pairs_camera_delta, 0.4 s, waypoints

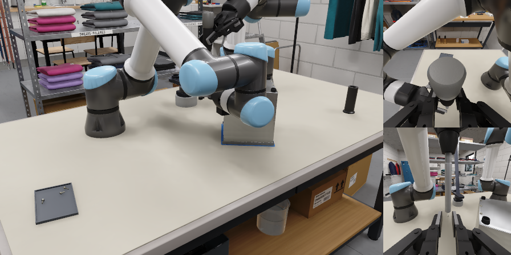R 55 -121 1054, -37 -31 88, 93 -15 34, 19. L 52 -271 1018, -66 72 -22, -59 -31 74, 29. Camera 521, 0 -92 -39

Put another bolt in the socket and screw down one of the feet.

R: position x=+1 y=+0 z=+0 grip=-2 | L: position x=+0 y=-2 z=-1 rotation rx=+0.0 ry=+0.0 rz=+0.1 grip=-10
